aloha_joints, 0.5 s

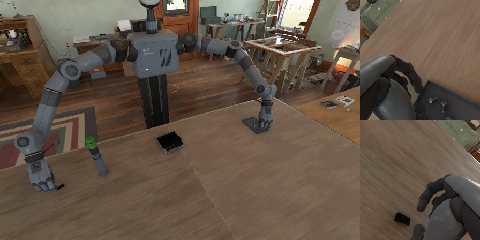R joints 63 75 -135 49 40 34 80, 550 -644 29, 0 0 -100, 100 10 0, 11, tips 17 27 107, 26 65 109, 6 44 75, -13 40 66. L joints 45 76 -69 71 123 -33 -47, 595 480 24, 0 -1 -100, -87 49 0, 5, tips 17 -31 108, 25 -61 109, 6 -44 75, -13 -40 67. Torso joints 645. Base. Camera 1181 -288 722, -74 30 -60, 38 92 -2
[0.791, 1.331, -1.206, 1.238, 2.151, -0.583, -0.826, 0.05, 0.017, -0.031, 0.108, 0.025, -0.061, 0.109, 0.006, -0.044, 0.075, -0.013, -0.040, 0.067, 1.099, 1.305, -2.362, 0.857, 0.694, 0.594, 1.391, 0.11, 0.017, 0.027, 0.107, 0.026, 0.065, 0.109, 0.006, 0.044, 0.075, -0.013, 0.040, 0.066, 0.645, 0.000, 0.000, 0.000]

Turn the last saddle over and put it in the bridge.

[0.784, 1.312, -1.201, 1.214, 2.156, -0.583, -0.843, 0.05, 0.017, -0.032, 0.108, 0.025, -0.061, 0.109, 0.006, -0.044, 0.075, -0.013, -0.040, 0.067, 0.963, 1.439, -1.987, 1.125, 0.682, 0.240, 1.055, 0.11, 0.017, 0.027, 0.107, 0.026, 0.065, 0.109, 0.006, 0.044, 0.074, -0.013, 0.040, 0.066, 0.652, 0.000, 0.000, 0.000]
